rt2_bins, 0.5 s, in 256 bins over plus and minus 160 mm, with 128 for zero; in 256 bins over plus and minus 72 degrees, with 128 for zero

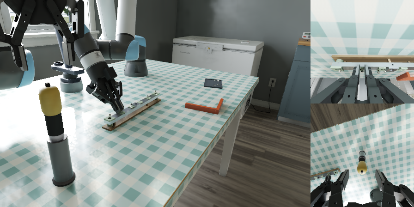R 508 -392 276, -1 0 -100, -26 -97 0, 63. L 376 -95 52, 59 1 -81, -3 100 -1, 11. Camera 843 -585 342, -49 78 -39, 84 54 3

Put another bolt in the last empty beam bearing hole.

0 128 128 128 128 128 128 68 131 141 152 128 131 127 222
